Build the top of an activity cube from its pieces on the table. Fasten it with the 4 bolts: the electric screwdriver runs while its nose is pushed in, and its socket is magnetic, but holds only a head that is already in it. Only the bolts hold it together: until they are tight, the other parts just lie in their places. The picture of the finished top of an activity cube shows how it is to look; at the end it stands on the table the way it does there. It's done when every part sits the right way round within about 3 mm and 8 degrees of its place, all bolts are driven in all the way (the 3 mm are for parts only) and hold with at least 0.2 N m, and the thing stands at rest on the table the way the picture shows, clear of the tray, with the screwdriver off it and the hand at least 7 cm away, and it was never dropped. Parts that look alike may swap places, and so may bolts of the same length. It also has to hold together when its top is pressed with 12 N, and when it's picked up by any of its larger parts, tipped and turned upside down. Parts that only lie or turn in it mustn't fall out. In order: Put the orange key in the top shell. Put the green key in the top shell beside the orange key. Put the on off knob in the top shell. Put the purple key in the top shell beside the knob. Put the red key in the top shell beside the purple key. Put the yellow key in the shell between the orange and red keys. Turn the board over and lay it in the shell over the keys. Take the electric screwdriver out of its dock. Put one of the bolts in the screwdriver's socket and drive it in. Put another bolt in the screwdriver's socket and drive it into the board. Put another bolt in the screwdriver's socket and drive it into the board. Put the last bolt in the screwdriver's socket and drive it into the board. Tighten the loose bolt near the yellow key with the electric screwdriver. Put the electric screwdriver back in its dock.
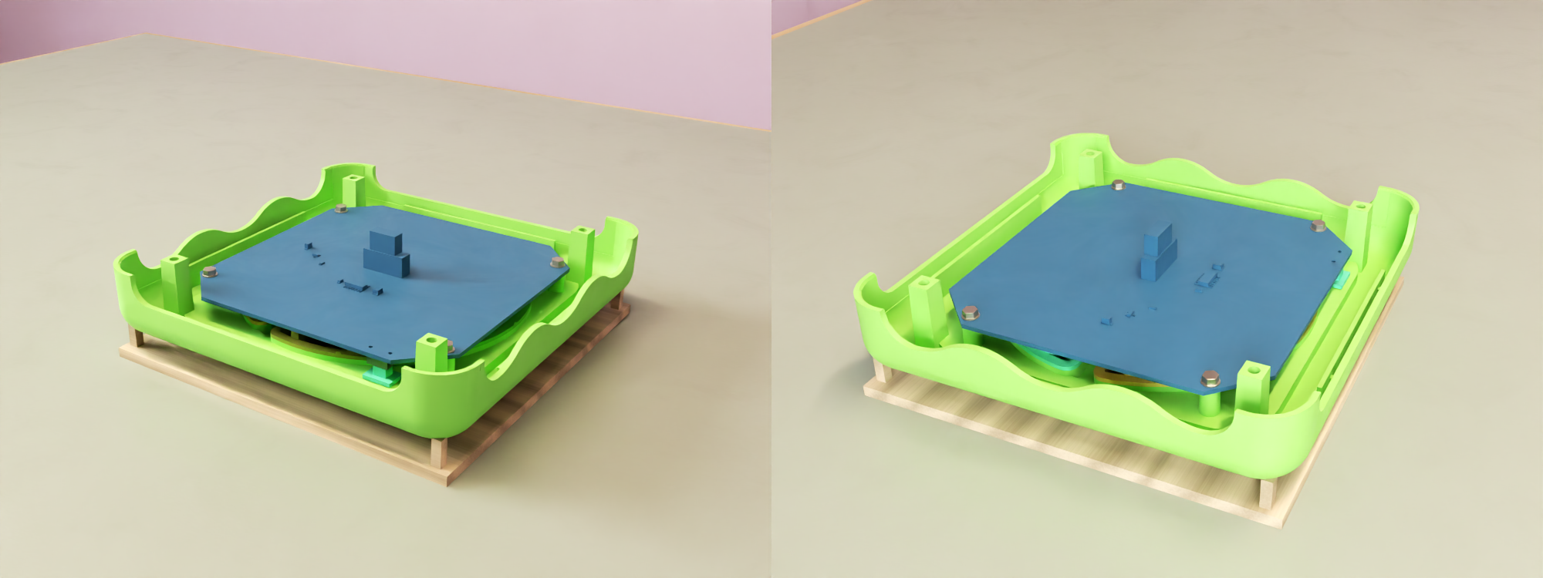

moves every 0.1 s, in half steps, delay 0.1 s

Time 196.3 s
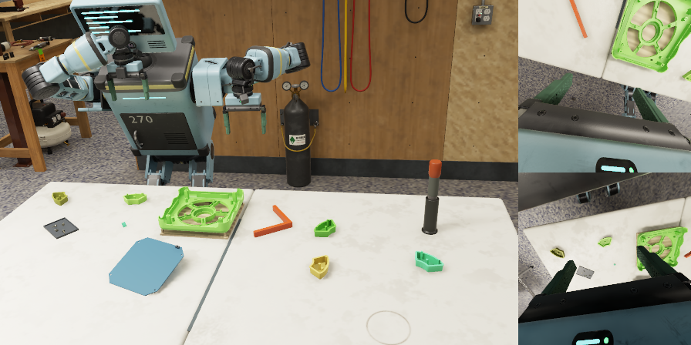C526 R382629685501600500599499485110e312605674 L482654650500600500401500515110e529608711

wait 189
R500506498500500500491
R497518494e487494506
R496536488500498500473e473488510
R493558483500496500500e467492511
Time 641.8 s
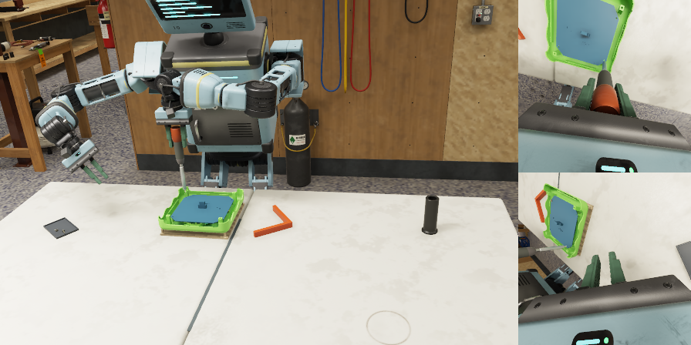C526 R363680627556583491420550465017e317632709 L425661645500600499401500516035e496616618

R470516489536556509500 L500504500
R470516489534556511500e500496486
R470516489534556509500 Le500492500
R470514489532558509500
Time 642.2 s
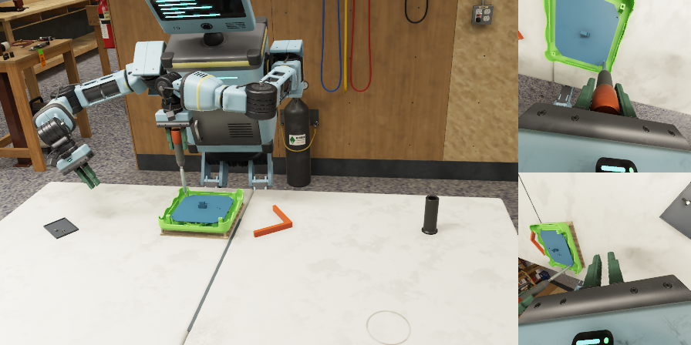C526 R356683625546588492413547514013e317633706 L425663645500600500401500516035e496617618

R470516489530560509503
R470520491528560510500
R470516489526560510496
R472516490526560510500
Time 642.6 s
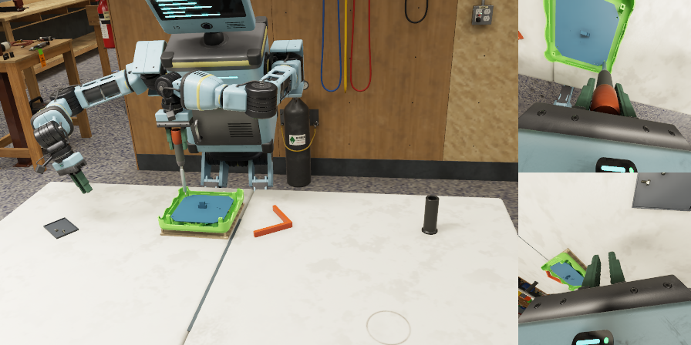C526 R349687623538592494427534560016e318633703 L425663645500600500401500516035e497616618

R474518490524560510500
R474518490522562511500
R474518488520562511500
R474518488518562511500
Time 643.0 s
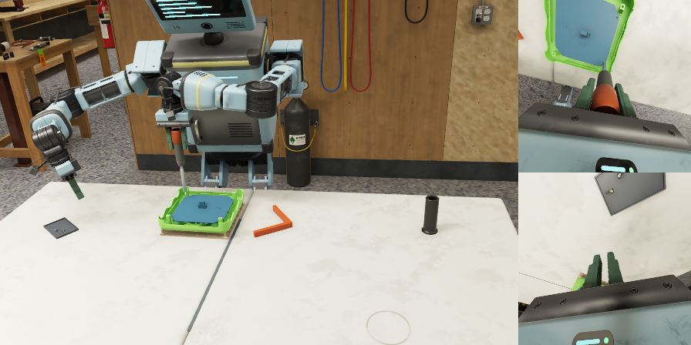C526 R343691620528596495460516590012e319635700 L425662645500600500401500516035e497616618

R472520488518564511500
R474520488516564512500
R474522488514564512500
R472524488512562512500
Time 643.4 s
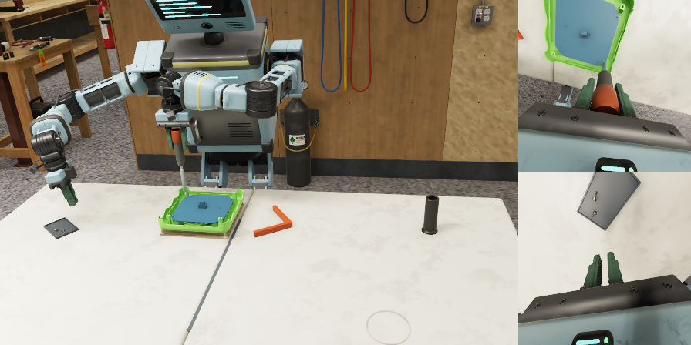C526 R338695618518598497506502600012e320636697 L425662645500600500401500516035e497616618

R472526488512562512500
R472528488510564513500
R474530488508562513500
R474536488506560511500
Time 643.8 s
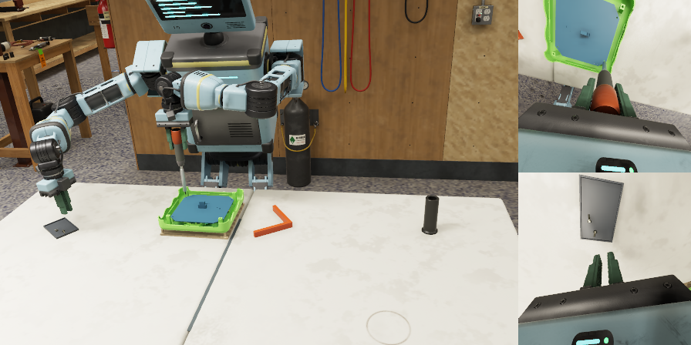C526 R331701615508600499551497586012e322639693 L425662645500600500401500516035e497616618

R478540489504556512500
R483544493502542510500
R489546494501528506500
R493540497500514502500
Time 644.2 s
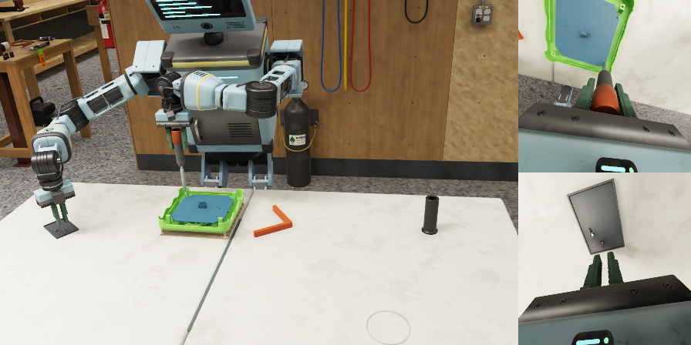C526 R327710613501600500578499562012e324643690 L425662645500600500401500516035e497616618

R498530498
hold
R502504502
hold
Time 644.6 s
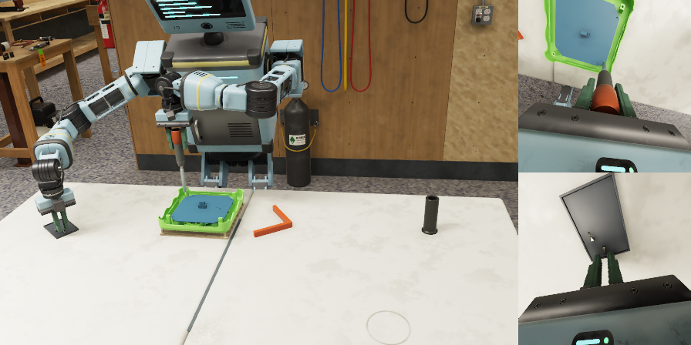C526 R327715613501600500581500559012e326646688 L425662645500600500401500516035e497616618

hold
R500500500
hold
hold
R500500500
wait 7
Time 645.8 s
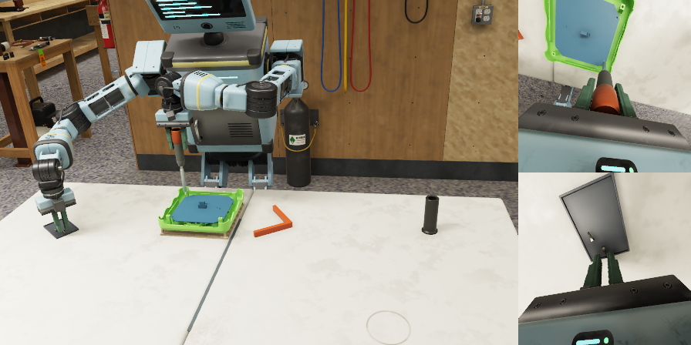C526 R327715613501600500580500559012e326646689 L425662645500600500401500516035e497616618

hold
hold
hold
hold
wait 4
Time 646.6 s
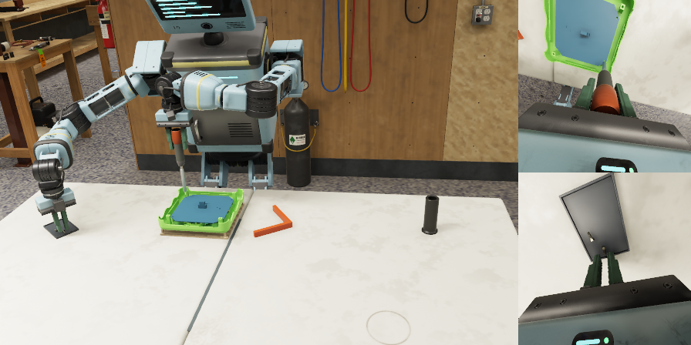C526 R327715613501600500580500559012e326646689 L425662645500600500401500516035e497616618

hold
hold
hold
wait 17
L500502500
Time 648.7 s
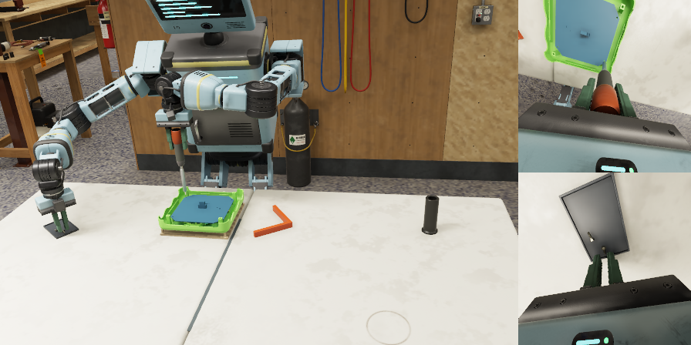C526 R327715613501600500580500559012e326646689 L425662645500600500401500516035e497616618

L500506500
L500508500
L502506498
L502506498
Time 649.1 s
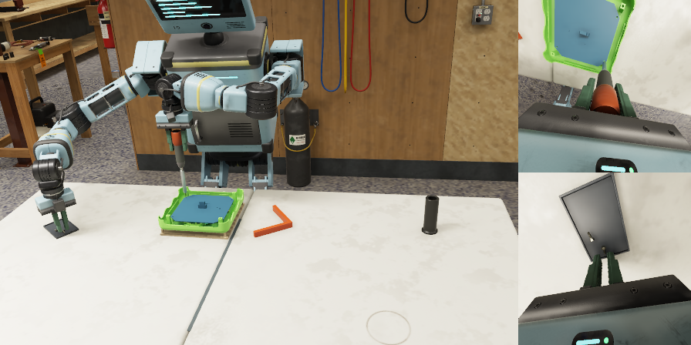C526 R327715613501600500580500559012e326646689 L425664645500600500401500516035e497617618

L500506500
L500506500
L500506500
L500506500
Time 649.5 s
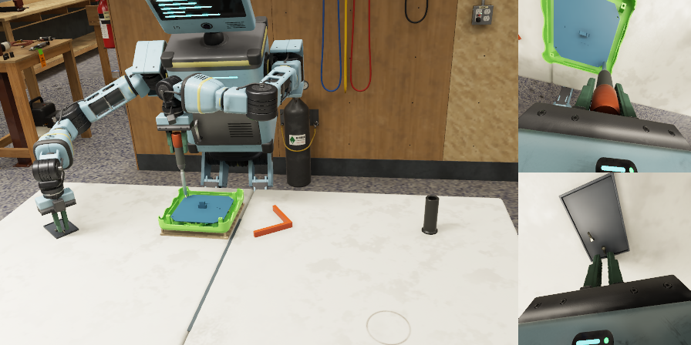C526 R327715613501600500580500559012e326646689 L425666645500600500401500516035e497618618

L498506500
L498508500
L498510500
L500506500
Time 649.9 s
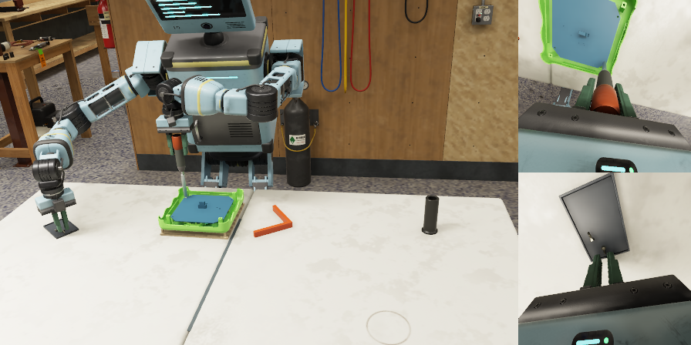C526 R327715613501600500580500559012e326646689 L425668645500600500401500516035e497619618

L500498500
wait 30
L500500500
L500504500
L500506500
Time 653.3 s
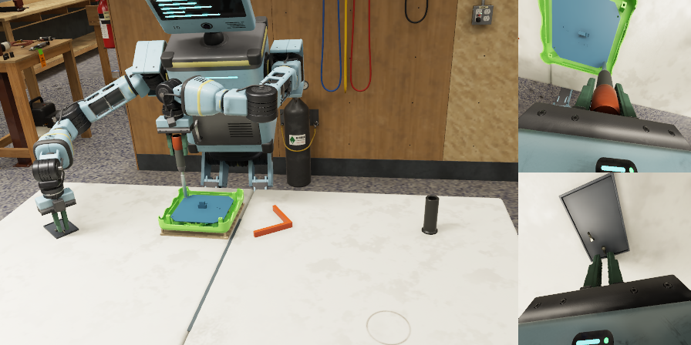C526 R327715613501600500580500559012e326646689 L425668645500600500401500516035e497619618

L500510500
L498512500
L500512500
L500510502
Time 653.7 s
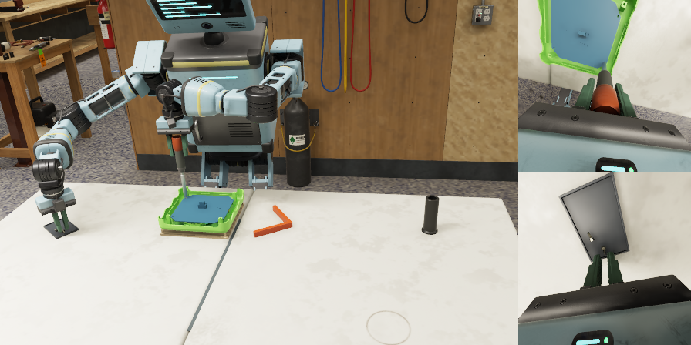C526 R327715613501600500580500559012e326646689 L425669645501600500401501516035e497620618

L500510500
L500510500
hold
L502512500
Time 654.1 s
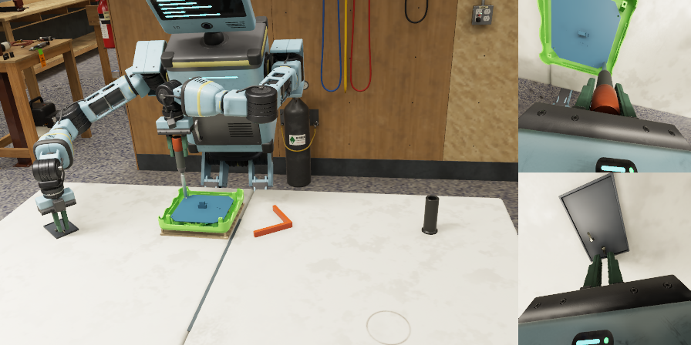C526 R327715613501600500580500559012e326646689 L425669645501600499401501516035e497620618

hold
L500512500
hold
hold
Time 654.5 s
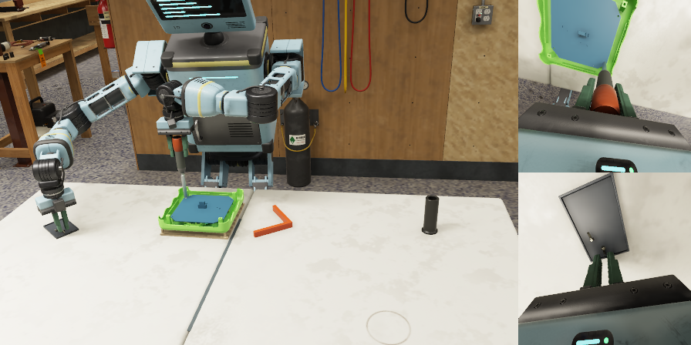C526 R327715613501600500580500559012e326646689 L425669645500600499401501516035e497620618

hold
hold
hold
L500512500
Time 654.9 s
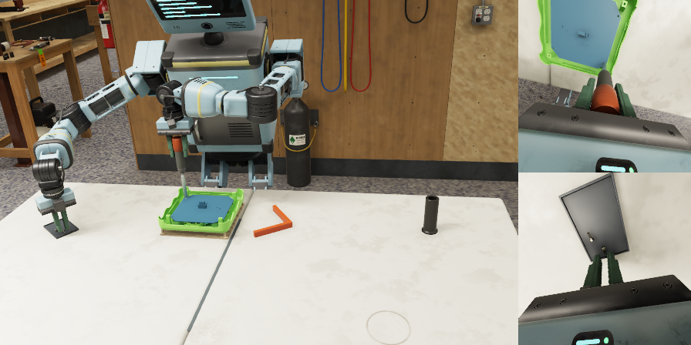C526 R327715613501600500580500559012e326646689 L425669645500600499401501516035e497620618

hold
hold
L502512500
hold
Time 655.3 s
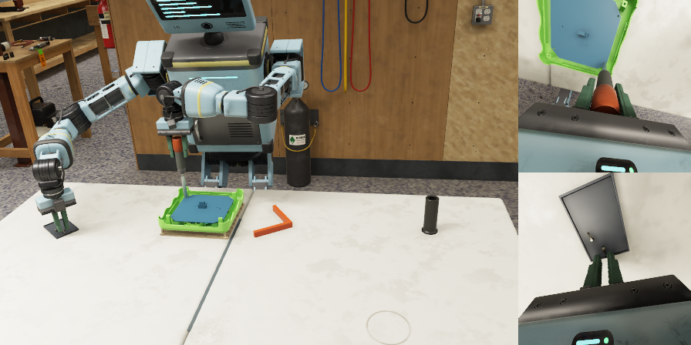C526 R327715613501600500580500559012e326646689 L425669645501600499401501516035e497620618

hold
L500512500
hold
hold
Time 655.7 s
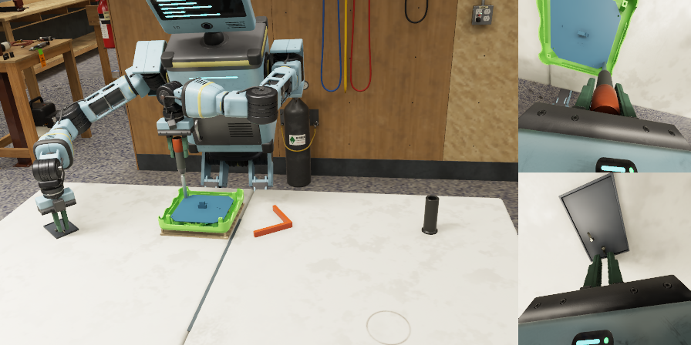C526 R327715613501600500580500559012e326646689 L425670645500600499401500516035e497620618

hold
hold
L500510500500500500500
hold
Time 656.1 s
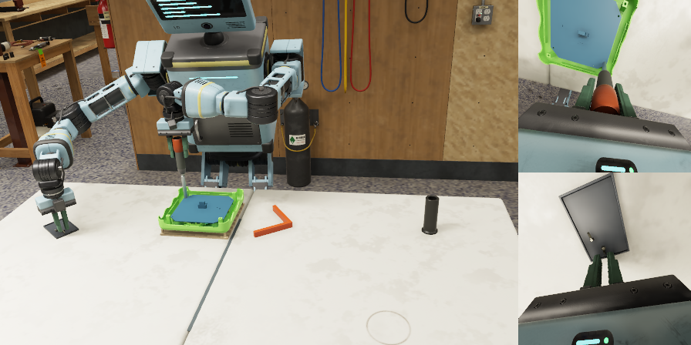C526 R327715613501600500580500559012e326646689 L425670645500600499401500515035e497621618

hold
hold
hold
hold
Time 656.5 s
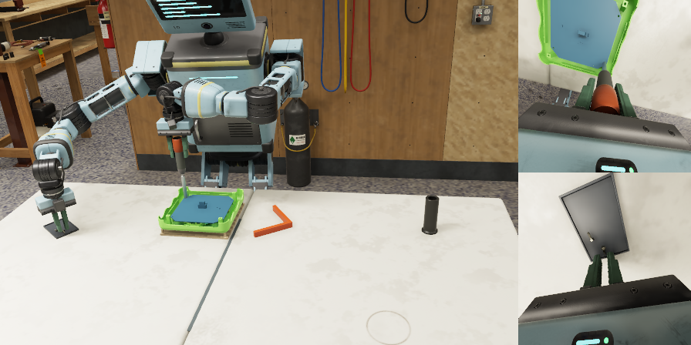C526 R327715613501600500580500559012e326646689 L425670645500600499401501515035e497620618

hold
hold
hold
hold
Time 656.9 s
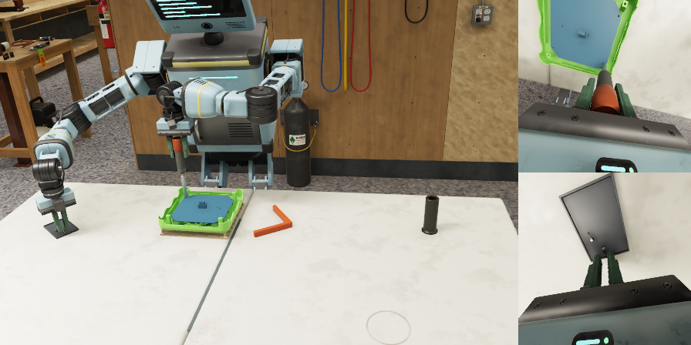C526 R327715613501600500580500559012e326646689 L425670645500600499401501515035e497620618

hold
L502494500
L502468498
L502460498
